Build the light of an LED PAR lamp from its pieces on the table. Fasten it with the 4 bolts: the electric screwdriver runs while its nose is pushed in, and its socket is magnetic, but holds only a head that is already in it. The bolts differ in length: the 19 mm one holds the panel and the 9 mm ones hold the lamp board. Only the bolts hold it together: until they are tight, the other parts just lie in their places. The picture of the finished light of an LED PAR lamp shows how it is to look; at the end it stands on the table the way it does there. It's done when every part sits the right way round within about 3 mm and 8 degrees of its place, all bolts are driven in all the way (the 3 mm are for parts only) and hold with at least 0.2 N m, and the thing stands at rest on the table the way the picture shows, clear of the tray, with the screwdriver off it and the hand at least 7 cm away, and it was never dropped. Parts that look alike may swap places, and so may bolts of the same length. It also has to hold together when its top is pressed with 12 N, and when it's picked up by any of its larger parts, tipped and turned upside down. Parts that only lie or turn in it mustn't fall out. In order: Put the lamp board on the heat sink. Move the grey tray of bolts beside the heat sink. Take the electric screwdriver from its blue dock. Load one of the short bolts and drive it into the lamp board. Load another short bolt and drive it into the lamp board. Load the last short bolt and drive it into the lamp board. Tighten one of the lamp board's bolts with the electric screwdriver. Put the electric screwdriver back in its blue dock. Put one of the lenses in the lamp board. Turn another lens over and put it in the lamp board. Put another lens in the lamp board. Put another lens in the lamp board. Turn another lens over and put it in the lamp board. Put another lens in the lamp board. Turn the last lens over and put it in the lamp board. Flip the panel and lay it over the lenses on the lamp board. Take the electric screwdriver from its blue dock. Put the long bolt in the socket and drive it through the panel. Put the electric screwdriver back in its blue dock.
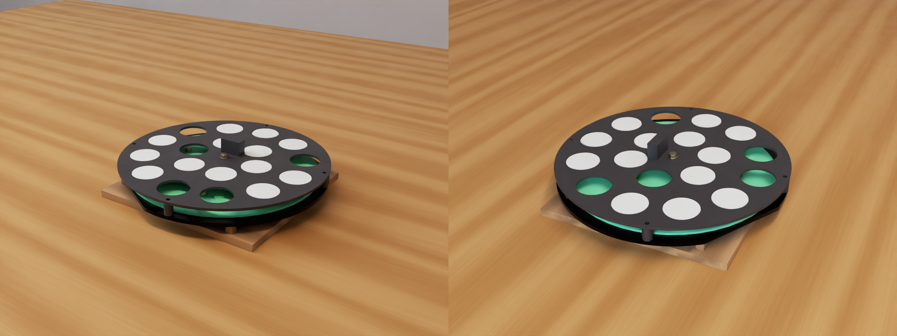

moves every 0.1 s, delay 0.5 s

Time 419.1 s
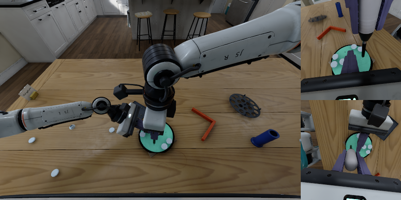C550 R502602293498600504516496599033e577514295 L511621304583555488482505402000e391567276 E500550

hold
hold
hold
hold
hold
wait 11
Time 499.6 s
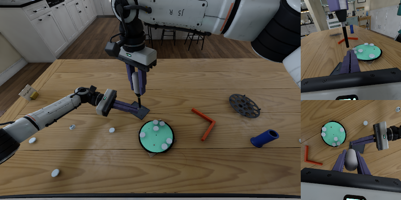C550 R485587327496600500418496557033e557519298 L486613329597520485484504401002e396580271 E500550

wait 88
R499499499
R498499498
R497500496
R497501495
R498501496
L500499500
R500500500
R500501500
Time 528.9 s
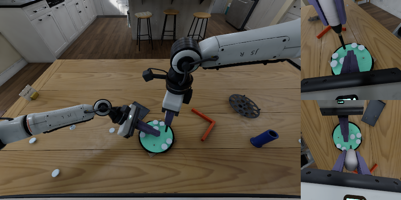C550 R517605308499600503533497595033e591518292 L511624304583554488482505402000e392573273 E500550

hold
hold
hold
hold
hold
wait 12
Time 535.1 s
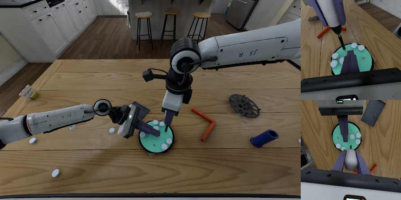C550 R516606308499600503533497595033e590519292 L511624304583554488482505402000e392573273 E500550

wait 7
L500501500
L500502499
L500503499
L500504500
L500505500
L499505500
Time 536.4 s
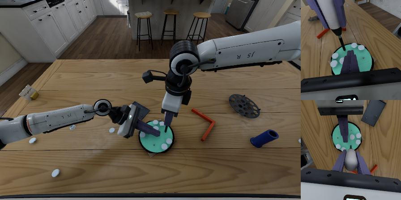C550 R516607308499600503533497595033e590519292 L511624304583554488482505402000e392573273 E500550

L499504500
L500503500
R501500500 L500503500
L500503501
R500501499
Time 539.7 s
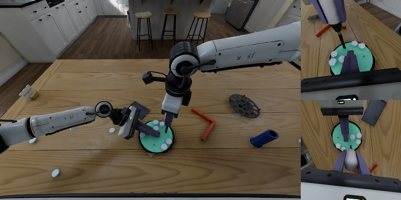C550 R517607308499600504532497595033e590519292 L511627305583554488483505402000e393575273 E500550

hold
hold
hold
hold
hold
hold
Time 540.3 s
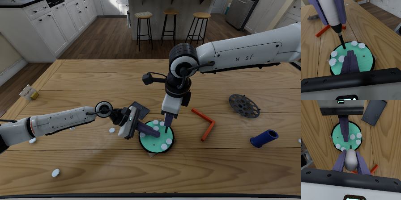C550 R517608308499600504532497595033e590520292 L511627305583554488482505402000e393575273 E500550

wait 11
L500498500
L500496500
L500496500
hold
hold
hold
R500500500
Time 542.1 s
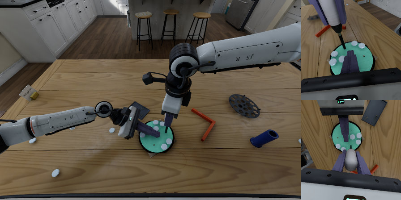C550 R517608308499600504532497595033e590520292 L511627304583554488483505402000e393574273 E500550

R501500500
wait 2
R500500499
hold
R500500500
hold
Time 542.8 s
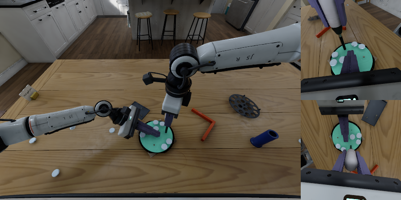C550 R517608308499600504532497595033e590520292 L511626305583554488483505402000e393574273 E500550

hold
hold
hold
hold
hold
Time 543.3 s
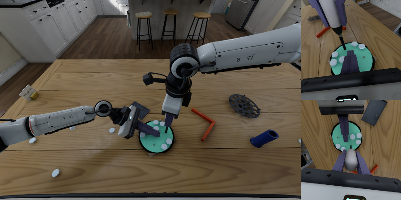C550 R517608308499600504532497595033e590520292 L511626305583554488483505402000e393574273 E500550

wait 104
L500500499
R500501500 L499502499
L499504499
R500502500 L499504499
R500503500 L499503500
L499503500
R500503500 L500503500
R500504500
hold
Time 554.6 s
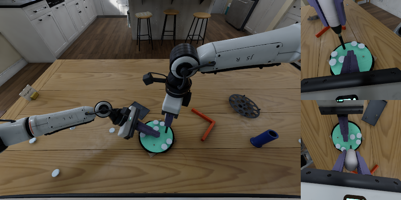C550 R517608308499600504532497595033e590520293 L511627304583554488482505402000e393575272 E500550

R500504500
hold
hold
hold
R500504500
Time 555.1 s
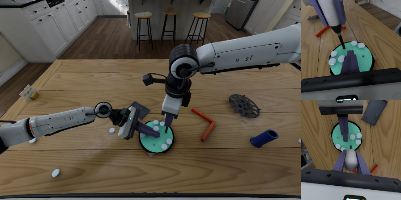C550 R517609308499600504532497595033e590520293 L511628304584553488483505402000e393575272 E500550

hold
R500504500
hold
R500504500
hold
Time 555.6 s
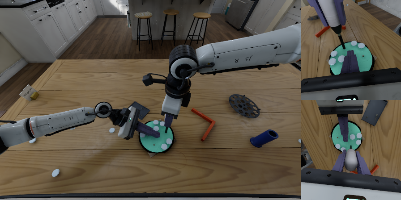C550 R517609308500600504532497595033e590520293 L511627304584553488483505402000e393575272 E500550

R501504500
hold
R500505500
hold
L499504500
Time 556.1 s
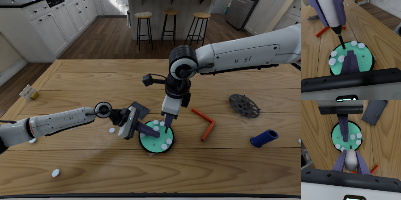C550 R517609308500600504532497595033e590520293 L511627304584553488483505402000e393575272 E500550

hold
R500505500
hold
hold
hold
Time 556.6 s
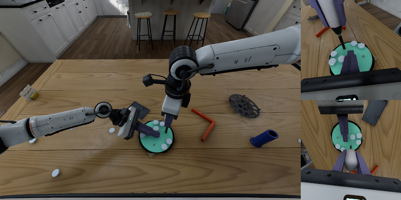C550 R517610308500600504532497595033e590521293 L511627304584553488483505402000e393575272 E500550

hold
hold
hold
hold
hold
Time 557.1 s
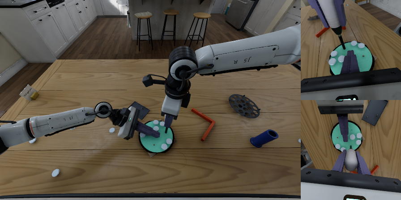C550 R517610308500600504532497595033e590521293 L511627304584553488483506402000e393575272 E500550

hold
hold
hold
R500504500
hold
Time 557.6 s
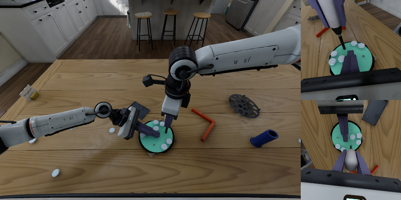C550 R517610308500600504532497595033e590521293 L511627304584553488483506402000e393575272 E500550

hold
hold
hold
hold
hold
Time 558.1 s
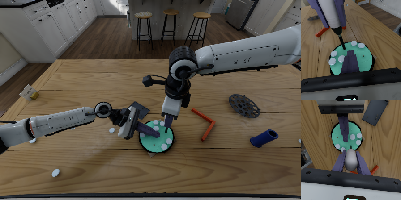C550 R517610308500600504532496595033e590521293 L511627304584553488483505402000e393575272 E500550

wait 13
R500502500
R500498500
R500493500
R500491500
R500488500
hold
hold
hold
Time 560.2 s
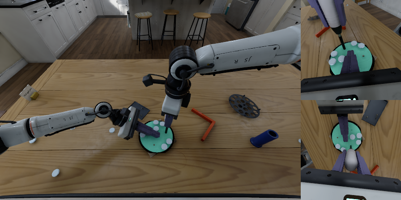C550 R517609308499600504532497595033e590520293 L511627304584553488483505402000e393575272 E500550

hold
hold
hold
hold
hold
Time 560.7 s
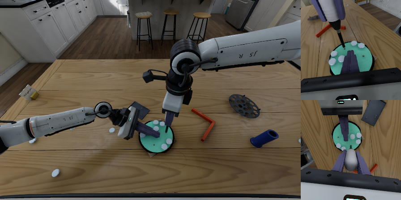C550 R517606308499600504532497595033e591519292 L511627304584553488483505402000e393575272 E500550

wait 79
R500493500 L499497500
R500483500 L498487500
R509478504 L494476503498498502500
R523479509 L488473507495496504507
R534486513 L486480511488490509500
R539493515 L489493513480482516508
R541498515e528503482 L490501515476476519500
R542500516 L491503517477473520504
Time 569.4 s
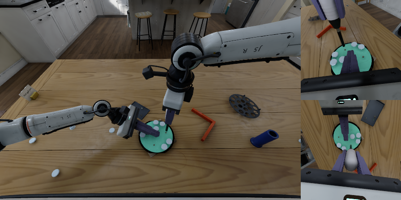C550 R518600309499600504532497595033e593517291 L509622305583554488484504401000e391572273 E500550

R541500516 L490504518478472520500
R541500515 L490505518480470520503
R537500513 L490505518482469519500
R529499510 L490504518484468519503e520479518
R517499506e506499493 L489503518485466518500
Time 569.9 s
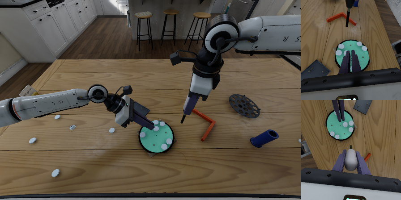C550 R539597317499600504532497595033e608518281 L502619314568573493522470407010e392559280 E500550

R506499503 L489502518488465518503
L489502518490465518500
L490502518492464517503
L489503517494463517500
L489503517496463517500
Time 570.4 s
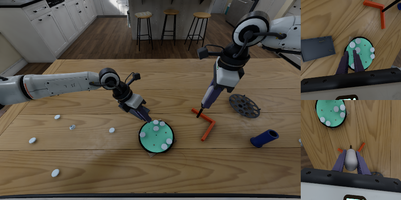C550 R556597323499600503532497595033e617521274 L494623324541591498579464451016e402548290 E500550

L491505515498466515500
L492506512500471513500
L494510508501480509500
L497515506501491504505
L499514503
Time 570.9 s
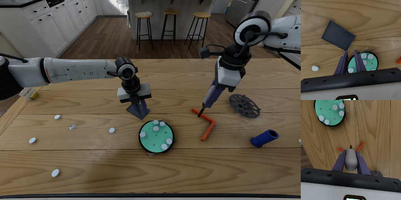C550 R556597323499600504532497595033e616520274 L486624332509600501598491519022e417541297 E500550

L499507501
hold
L500500500500500500505
L500500500500500500497
hold
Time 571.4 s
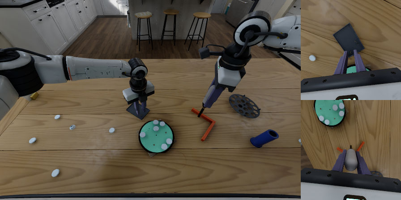C550 R556597323499600504532497595033e616520274 L483629335495600502588504548022e425542299 E500550

hold
hold
hold
hold
hold
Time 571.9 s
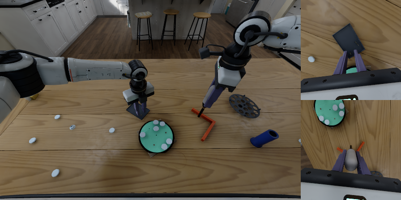C550 R556597323499600504532497595033e616520274 L483630335495600502588503548024e425542299 E500550

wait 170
L500500500500500500495
L500502500
L499504500
L499505500
L498505500500500500495
L498505500
L498504501500500500496
L499504501500497499500
L500503500500495499500
L500503500501495500500
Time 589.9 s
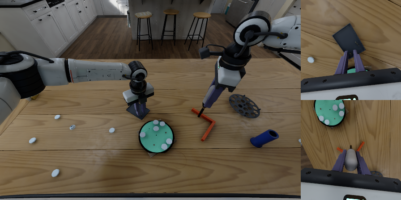C550 R556597323499600504532497595033e616520274 L483631335495600502588503548014e425543299 E500550

L500503500501497500500
L500503500
L500503500
hold
L501502500
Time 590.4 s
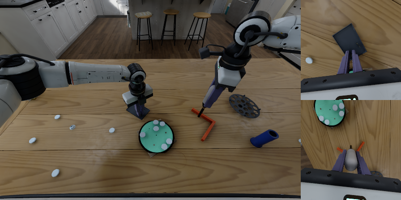C550 R556597323499600504532497595033e617520274 L482634335496600502586503552010e424544299 E500550

L500503500
hold
L500500500
hold
hold
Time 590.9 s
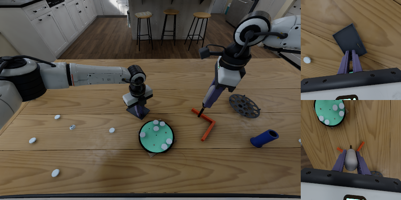C550 R556597323499600504532497595033e616520274 L482635335496600502585502553010e425545299 E500550

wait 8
L499500500500500500497
hold
hold
L500500500500499500497
hold
hold
L500499500
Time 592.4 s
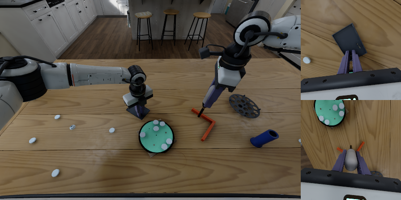C550 R556597323499600504532497595033e616520274 L482635335496600502585502553007e425545299 E500550

L499495503
L498492506500501500505
L495494511
L494499513500500500500
L496505509
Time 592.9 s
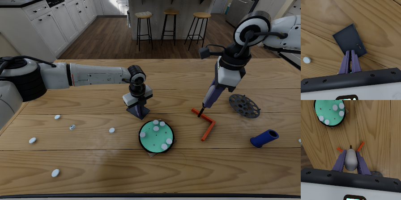C550 R556597323499600504532497595033e616520274 L482635335496600502584502554006e425545299 E500550

L498508503500500500514
L499505500500500500507
L500500500500500500497
L502492497
L505486494500500500504
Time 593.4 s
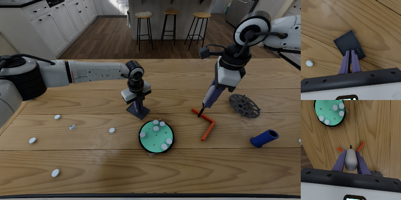C550 R556597323499600504532497595033e617520274 L480634340496600502585503553006e425545299 E500550

L507487490
L507491489
L504496493
L502499497500500500500
hold
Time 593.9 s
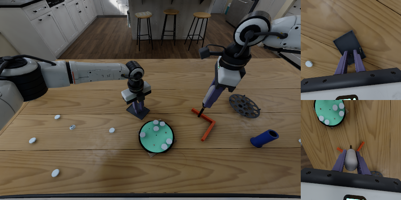C550 R556597323499600504532497595033e616520274 L481632339496600502585503553024e425544299 E500550

L500500500
hold
hold
hold
hold
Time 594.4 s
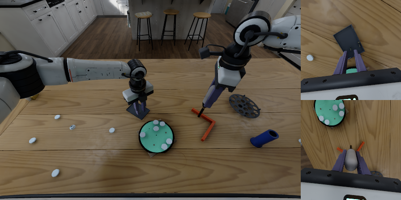C550 R556597323499600504532497595033e616520274 L483630336496600502585503553024e425543299 E500550

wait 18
L500500500500500500495
L500501500
L500503500500501500500
L500505500
L500506500500502500495
L501506499
L501505499500501500496
L500505500
L500505500
L500504500
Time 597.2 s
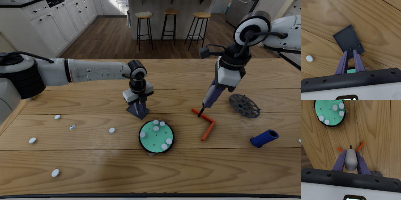C550 R556597323499600504532497595033e616520274 L483631336496600502585503552014e425544299 E500550

hold
L499502500
L499502500500500500503
L500503500
L500502500
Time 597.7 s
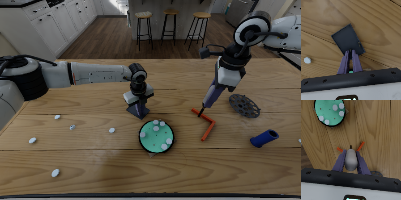C550 R556597323499600504532497595033e616520274 L483634336496600502586503551010e426545299 E500550

L500502500501500500497
L500500500500500500500
hold
hold
L500500500500500500505
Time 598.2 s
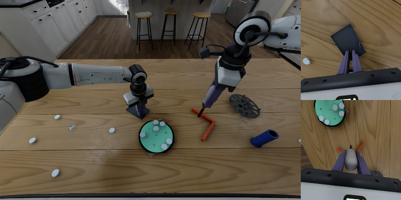C550 R556597323499600504532497595033e616520274 L483635336496600502586503551013e426546299 E500550

hold
hold
hold
L500500500
hold
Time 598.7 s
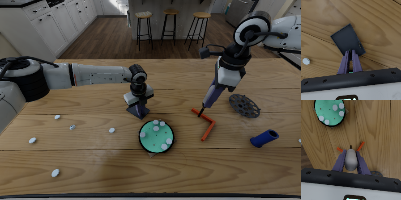C550 R556597323499600504532497595033e616520274 L483635336496600502586503551008e426546299 E500550

L500500500501500500497
hold
hold
L500500499500500500505
hold
L500500500500500500497
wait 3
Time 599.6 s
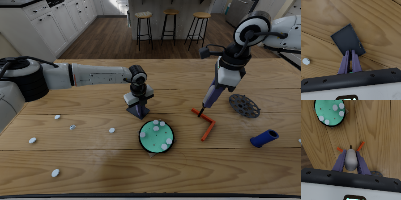C550 R556597323499600504532497595033e616520274 L483635336496600503586502551003e426546299 E500550

hold
hold
L500500500500500500505
hold
hold
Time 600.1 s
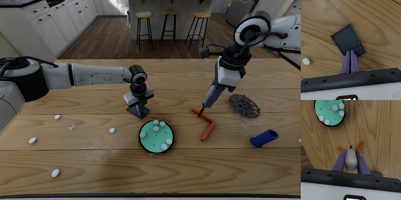C550 R556597323499600504532497595033e616520274 L483635336496600503586502551002e426546299 E500550

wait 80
R492498500500496500500 L500492500
R481496501500490500500 L499481500
R468493504500483500500 L496476499499503499500
R458491506500478500500 L494476498499506497500
R453490506500476500500 L495483498499515491500
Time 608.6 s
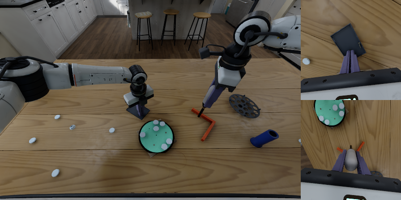C550 R556597323499600504532497595033e616520274 L483635336496600503586502551002e426546299 E500550

R451489505501475500500 L497490498500526484500
R451489504501474501500e462493521 L499495497501533480500
R451490504500474501500 L499496497504534479500
R451490505500475501500 L498496497507533479500
R452491505500475500500 L496496498509533478500
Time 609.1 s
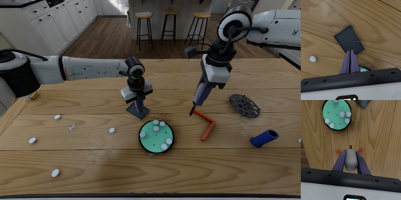C550 R540594324499600503505497600033e604518284 L481625336500600502590499544002e418541297 E500550

R452491504501475500500 L496497497512532478500
R452491504501475501500 L495497497514531477500
R454490504500475501500 L494497497516529477500
R456490504500476500500 L494497497518528476500
R467497504501482500500 L496496497521526476500
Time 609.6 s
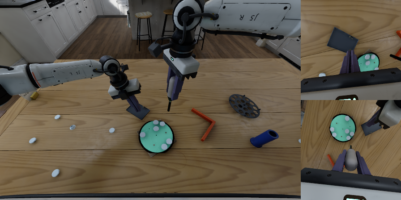C550 R513589325497600501457497590033e581516295 L482624337536593498592464485002e400550288 E500550

R481507503501490501500 L496495497523524476500
R493508501501496501500 L497495497524522476500
L498495497526520475500
R500500500500500500500 L499495497527517475500
L500495497528514475500
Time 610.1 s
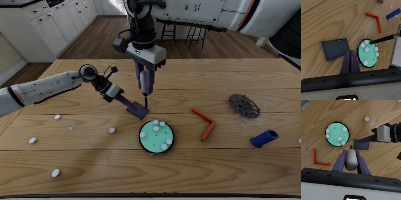C550 R488584326497600500421498561033e558517298 L481621336571570492546446430002e391563278 E500550

L504495496525511479500
L507496495519507484500
L512498494511504491500
L517499495
L514499497
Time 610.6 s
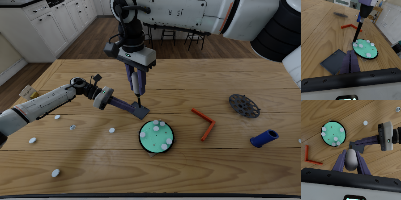C550 R485587327496600500418497556033e557519298 L480616333592536488495479402002e394577271 E500550

hold
hold
hold
hold
hold
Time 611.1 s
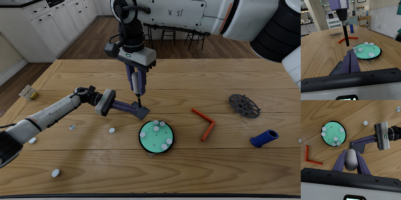C550 R485587327496600500418497557033e557519298 L486614330597520485484504401002e397582270 E500550

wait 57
R499499499
R497501498
R496502497
R497504497
R498503498e499498499
hold
R500499499
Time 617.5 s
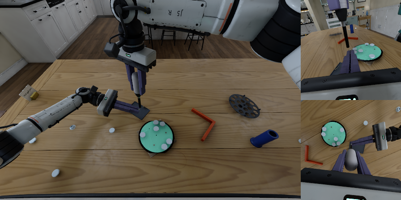C550 R485587327496600500418497557033e556519298 L486614330597520485484504401002e397582270 E500550

R500501499
R500502500
hold
R500501500500509500500
R500500500500523500500 L500499501
